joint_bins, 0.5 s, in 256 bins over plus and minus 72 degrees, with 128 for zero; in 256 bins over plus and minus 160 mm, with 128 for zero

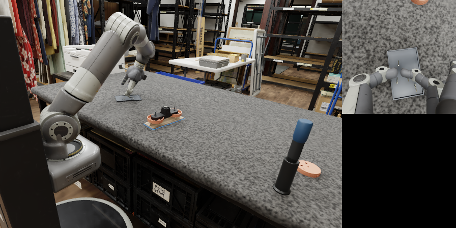R joints 24 34 52 90 -30 89 -48, 548 209 38, -26 30 -92, 68 74 5, 5, tips 0 -15 157, 30 125 157, 0 13 160, -30 123 159. Torso joints 461. Base. Camera -236 -680 427, 75 53 -40, 60 -80 7

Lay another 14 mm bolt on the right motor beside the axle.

128 128 128 129 128 127 129 9 128 128 128 128 128 128 128 128 128 128 128 128 128 128 128 128
